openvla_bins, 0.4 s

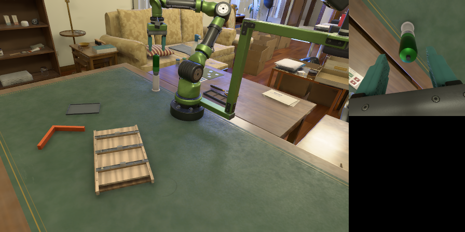R -93 -358 1166, -5 85 53, -96 10 -26, 60. Camera 1331, 5 -85 -53

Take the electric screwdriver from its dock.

126 142 142 128 128 128 161
